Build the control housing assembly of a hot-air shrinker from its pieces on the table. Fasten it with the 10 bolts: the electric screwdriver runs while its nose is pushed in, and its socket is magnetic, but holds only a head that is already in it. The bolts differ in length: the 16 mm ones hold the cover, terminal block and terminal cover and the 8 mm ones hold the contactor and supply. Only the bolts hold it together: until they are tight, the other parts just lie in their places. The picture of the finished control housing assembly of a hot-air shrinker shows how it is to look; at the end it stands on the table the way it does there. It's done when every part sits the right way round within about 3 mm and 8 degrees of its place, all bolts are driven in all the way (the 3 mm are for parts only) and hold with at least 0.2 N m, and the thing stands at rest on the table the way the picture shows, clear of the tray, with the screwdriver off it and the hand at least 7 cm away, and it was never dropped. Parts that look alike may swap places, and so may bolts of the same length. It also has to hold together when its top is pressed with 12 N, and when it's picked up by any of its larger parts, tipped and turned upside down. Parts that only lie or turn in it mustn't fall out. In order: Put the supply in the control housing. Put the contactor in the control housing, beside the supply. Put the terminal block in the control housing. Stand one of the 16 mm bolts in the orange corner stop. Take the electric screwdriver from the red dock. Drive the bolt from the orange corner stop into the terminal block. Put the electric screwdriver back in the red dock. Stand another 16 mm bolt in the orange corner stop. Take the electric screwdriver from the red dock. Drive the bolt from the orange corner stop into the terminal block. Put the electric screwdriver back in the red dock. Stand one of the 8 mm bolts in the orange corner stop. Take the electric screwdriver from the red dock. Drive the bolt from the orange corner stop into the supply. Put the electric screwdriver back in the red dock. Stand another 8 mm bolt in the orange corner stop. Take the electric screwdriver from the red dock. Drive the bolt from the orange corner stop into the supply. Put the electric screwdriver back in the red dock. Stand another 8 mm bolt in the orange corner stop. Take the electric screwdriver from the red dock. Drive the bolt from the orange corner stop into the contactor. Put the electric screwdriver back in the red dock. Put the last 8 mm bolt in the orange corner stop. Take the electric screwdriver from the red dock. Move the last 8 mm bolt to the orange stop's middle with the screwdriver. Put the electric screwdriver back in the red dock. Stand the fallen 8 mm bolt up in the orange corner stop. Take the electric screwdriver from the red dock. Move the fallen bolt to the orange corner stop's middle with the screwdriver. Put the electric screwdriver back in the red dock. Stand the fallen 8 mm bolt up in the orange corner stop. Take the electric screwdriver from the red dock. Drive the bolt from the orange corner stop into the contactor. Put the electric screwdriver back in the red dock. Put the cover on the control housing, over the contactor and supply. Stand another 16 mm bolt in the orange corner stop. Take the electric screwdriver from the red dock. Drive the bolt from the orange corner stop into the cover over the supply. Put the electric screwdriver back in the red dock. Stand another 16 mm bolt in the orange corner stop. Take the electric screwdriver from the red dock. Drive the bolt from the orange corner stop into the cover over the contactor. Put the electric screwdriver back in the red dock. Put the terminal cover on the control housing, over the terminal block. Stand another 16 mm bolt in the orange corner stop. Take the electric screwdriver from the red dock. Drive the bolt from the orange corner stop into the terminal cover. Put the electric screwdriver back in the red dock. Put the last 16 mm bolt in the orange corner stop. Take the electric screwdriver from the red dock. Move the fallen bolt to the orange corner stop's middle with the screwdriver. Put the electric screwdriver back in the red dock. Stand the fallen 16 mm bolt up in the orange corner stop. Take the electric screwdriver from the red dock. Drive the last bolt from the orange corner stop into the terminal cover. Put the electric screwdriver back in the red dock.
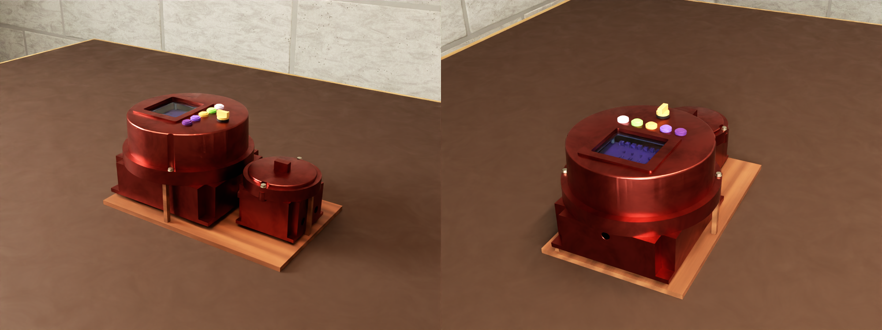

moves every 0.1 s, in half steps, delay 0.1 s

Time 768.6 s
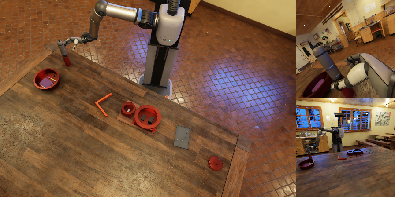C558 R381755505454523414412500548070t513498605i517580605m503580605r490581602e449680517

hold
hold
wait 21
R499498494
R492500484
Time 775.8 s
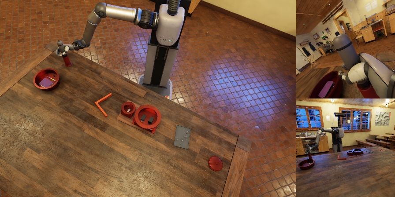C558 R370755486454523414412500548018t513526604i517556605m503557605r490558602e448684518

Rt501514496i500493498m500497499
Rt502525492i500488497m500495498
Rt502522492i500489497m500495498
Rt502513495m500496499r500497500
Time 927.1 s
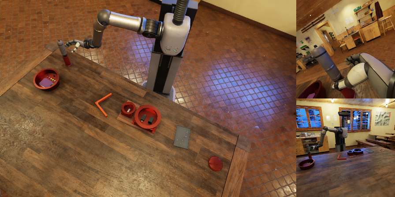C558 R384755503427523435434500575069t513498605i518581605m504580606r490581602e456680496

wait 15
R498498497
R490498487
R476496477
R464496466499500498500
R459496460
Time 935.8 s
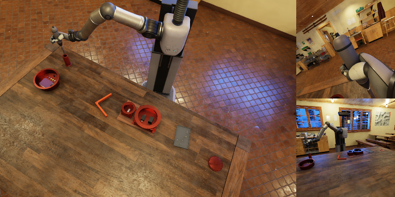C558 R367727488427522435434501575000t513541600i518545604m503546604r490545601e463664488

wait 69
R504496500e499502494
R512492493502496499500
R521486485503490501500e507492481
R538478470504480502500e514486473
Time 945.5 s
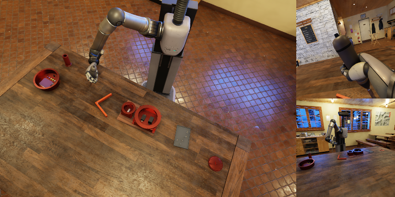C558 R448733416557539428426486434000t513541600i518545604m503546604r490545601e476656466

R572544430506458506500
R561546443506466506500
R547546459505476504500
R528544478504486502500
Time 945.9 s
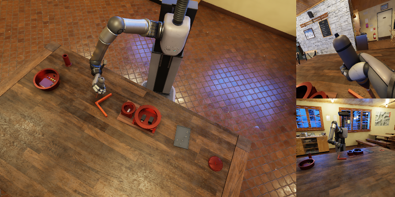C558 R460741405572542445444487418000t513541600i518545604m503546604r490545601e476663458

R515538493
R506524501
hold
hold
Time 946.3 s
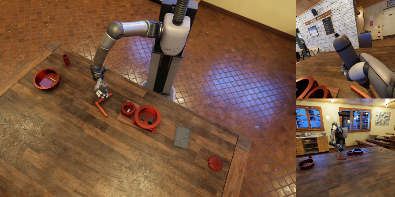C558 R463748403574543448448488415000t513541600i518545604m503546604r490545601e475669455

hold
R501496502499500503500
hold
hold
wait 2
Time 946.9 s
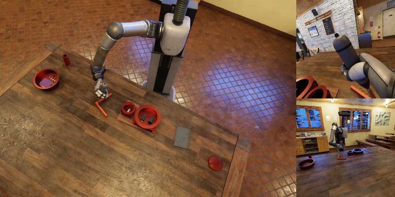C558 R463748403574543448448487416000t513541600i518545604m503546604r490545601e475669455

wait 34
R500504504
R500514507500500500500
R498522508
R497524507
R498518504500500500500
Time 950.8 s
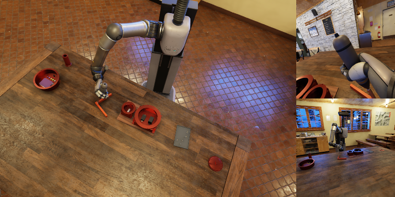C558 R462751404574543448448487416000t513541600i518545604m503546604r490545601e474672455

hold
hold
R501496502
hold
hold
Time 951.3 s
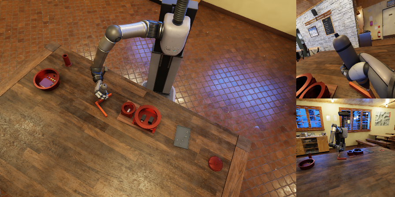C558 R462753404574542448448488416000t513541600i518545604m503546604r490545601e472674455

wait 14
R501498502
R501500502
hold
R504500502
R503502501
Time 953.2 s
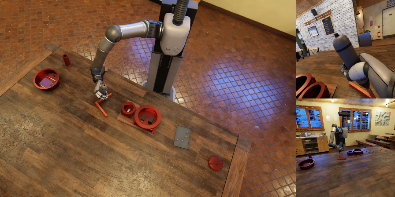C558 R461754404574543448448488416000t513541600i518545604m503546604r490545601e472675455

hold
R501502502
hold
R502502503
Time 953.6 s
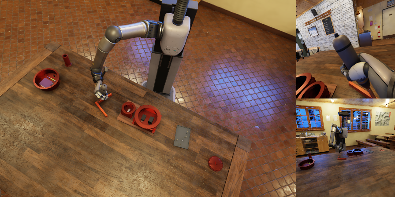C558 R461755404574543448448487416000t513541600i518545604m503546604r490545601e472675455

R501496502
hold
hold
hold
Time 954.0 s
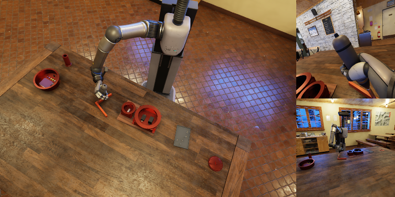C558 R461755404574543448448487416000t513541600i518545604m503546604r490545601e472675455

hold
hold
hold
hold
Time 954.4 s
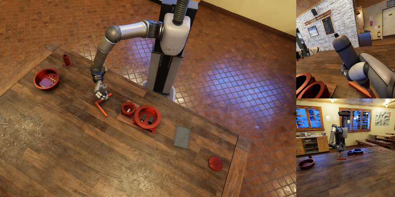C558 R461755404574543448448487416000t513541600i518545604m503546604r490545601e472675455

R501498502
R499498503500502500500
R492494503498508497500
R486492500496514490500
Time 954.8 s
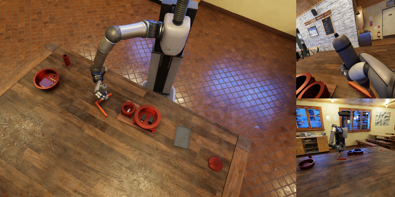C558 R461755404574542447447487416000t513541600i518545604m503546604r490545601e472675455

R477490498492524484500
R472488496492530479500
R468488498492534479500
R467488497494536478500
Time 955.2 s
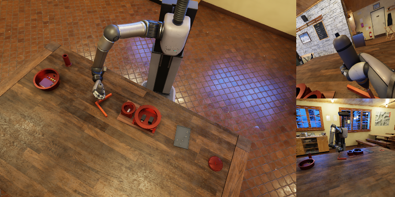C558 R457753403569532435434490425000t513541600i518545604m503546604r490545601e470676458

R468488498494536478500
R468490498496534479500
R473492498497528483500
R480494498499522487500
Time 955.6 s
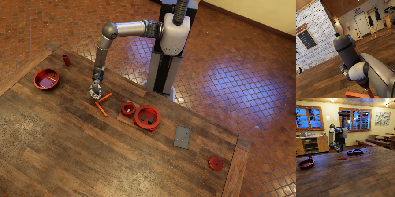C558 R450751402557521420419498442000t513541600i518545604m503546604r490545601e467676462

hold
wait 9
R501496502
R501492502
R503486501
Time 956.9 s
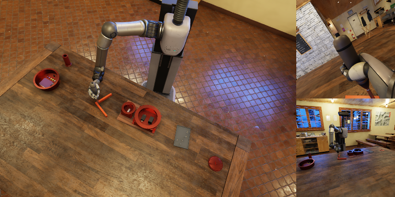C558 R448751402552518416415501448000t513541600i518545604m503546604r490545601e466676463

R504476500
R506470501
R506464501
R506466501
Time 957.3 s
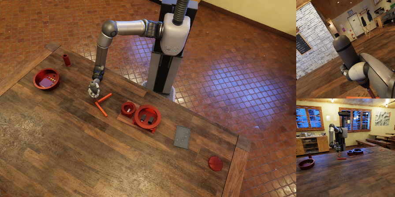C558 R448749402552518416415501448000t513541600i518545604m503546604r490545601e467673464

R504474500
hold
hold
hold
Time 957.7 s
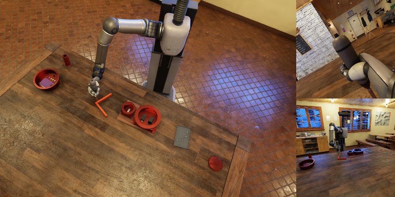C558 R448744402552518416415501448000t513541600i518545604m503546604r490545601e468669464

hold
hold
hold
hold
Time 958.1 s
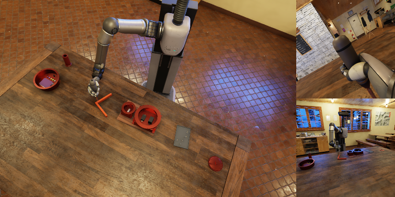C558 R448744402552518416415501448000t513541600i518545604m503546604r490545601e468669464

hold
hold
hold
hold
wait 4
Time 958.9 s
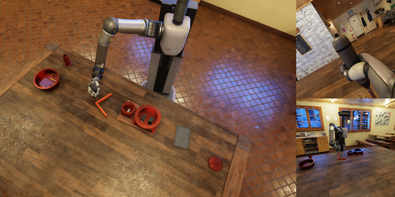C558 R448744402552518416415501448000t513541600i518545604m503546604r490545601e468669464

hold
hold
hold
hold
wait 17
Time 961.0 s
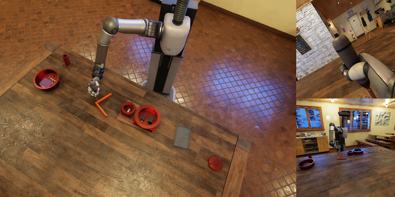C558 R448744402552518416415501448000t513541600i518545604m503546604r490545601e468669464

hold
hold
hold
hold
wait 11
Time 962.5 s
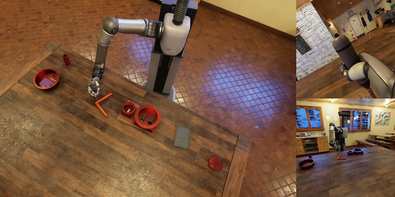C558 R448744402552518416415501448000t513541600i518545604m503546604r490545601e468669464

hold
hold
hold
hold
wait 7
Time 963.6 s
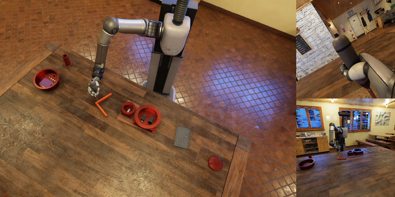C558 R448744402552518416415501448000t513541600i518545604m503546604r490545601e468669464

hold
hold
hold
hold
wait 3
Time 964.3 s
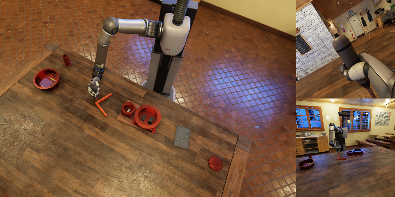C558 R448744402552518416415501448000t513541600i518545604m503546604r490545601e468669464

hold
hold
hold
hold
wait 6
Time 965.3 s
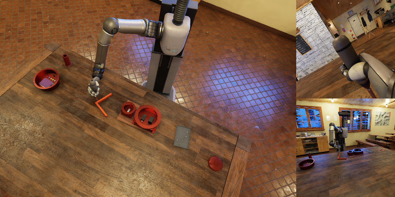C558 R448744402552518416415501448000t513541600i518545604m503546604r490545601e468669464

hold
hold
hold
hold
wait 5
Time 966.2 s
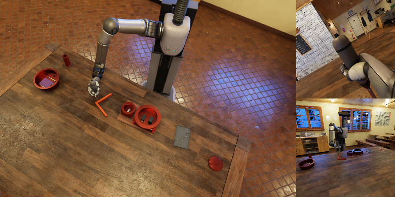C558 R448744402552518416415501448000t513541600i518545604m503546604r490545601e468669464

hold
hold
hold
hold
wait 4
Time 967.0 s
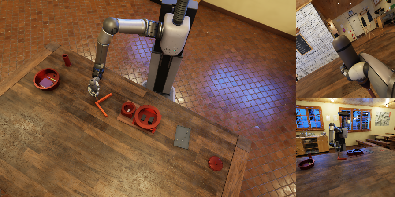C558 R448744402552518416415501448000t513541600i518545604m503546604r490545601e468669464

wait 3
R504496502
R514492500501502502500
R527488498503504501500
R549478491504506500500
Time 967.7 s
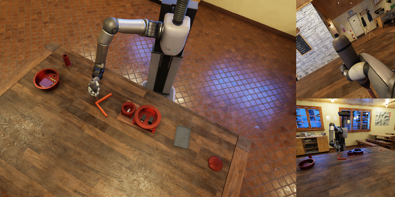C558 R449744402552518416415501448000t513541600i518545604m503546604r490545601e469669464

R567468487506508499500
R587458477509510499500
R598452468509512499500
R603448453509512499500
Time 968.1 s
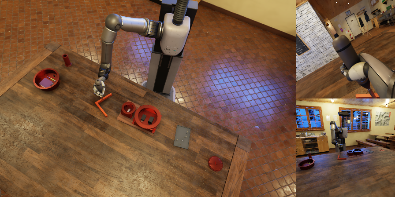C558 R457740399548519415413503451000t513541600i518545604m503546604r490545601e474662463

R602448444509512499500
R603454438509512499500
R607466438511512498500e586462463
R611476440511512498500
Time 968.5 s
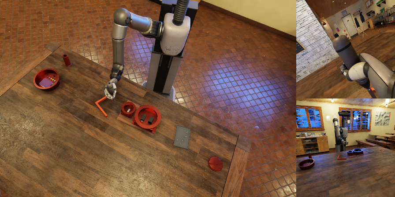C558 R476731389541523412409507460000t513541600i518545604m503546604r490545601e485651459

R613486444511512498500
R613490447509514499500
R611490448509514499500
R609492444509512499500
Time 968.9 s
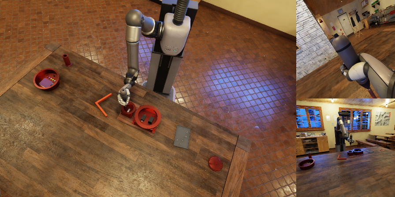C558 R496728377534528410406510467000t513541600i518545604m503546604r490545601e501647452

R605494437509512499500
R599502429508512497500e596520469
R595514425508512497500
R584522427508510497500
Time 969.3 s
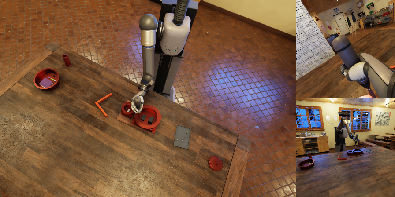C558 R514728365527532409404513475000t513541600i518545604m503546604r490545601e518648446

R571526432506508499500
R550526455504506500500
R530526479504504500500e513534480
R512518497
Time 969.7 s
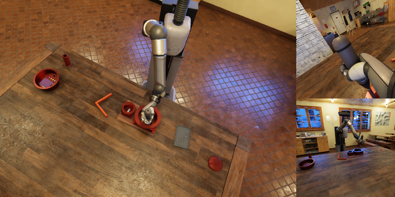C558 R527733352523535409403515481000t513541600i518545604m503546604r490545601e530656439

hold
hold
hold
hold
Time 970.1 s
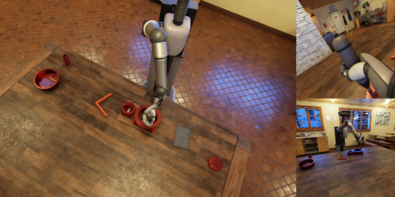C558 R528736351522536409403515482000t513541600i518545604m503546604r490545601e530659438

hold
hold
hold
hold
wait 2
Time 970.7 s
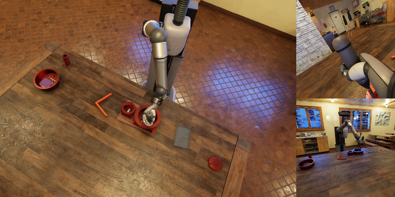C558 R528736351522536409403515482000t513541600i518545604m503546604r490545601e529659438

hold
hold
hold
hold
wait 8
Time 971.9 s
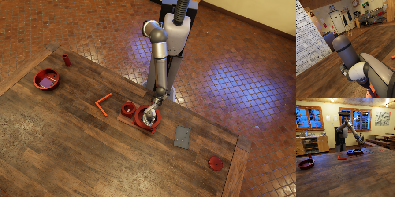C558 R528736351522536409403515482000t513541600i518545604m503546604r490545601e529659438

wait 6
R503502505
R501512506
R504528510
R503540512
R504550514
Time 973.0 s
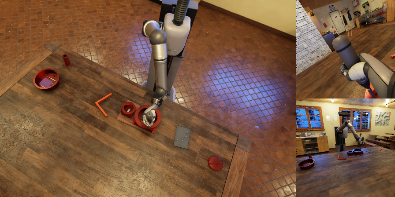C558 R528739352522536409403515482000t513541600i518545604m503546604r490545601e530661437

R505554516
R504548514
R505538511502502499500e493530485
R503522508
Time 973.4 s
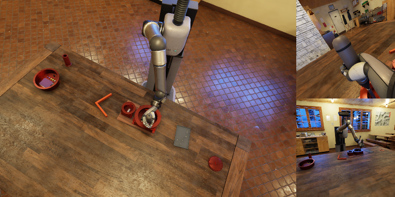C558 R529749354522536409403515482000t513541600i518545604m503546604r490545601e530667433

R501510506
hold
hold
R502496503
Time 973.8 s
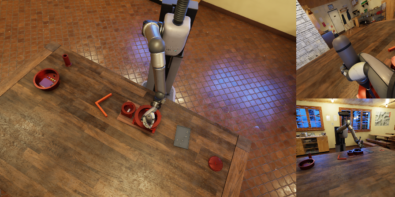C558 R529751355522536409403516483000t513541600i518545604m503546604r490545601e529670432

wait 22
R502498503
R502500503
R503502505
hold
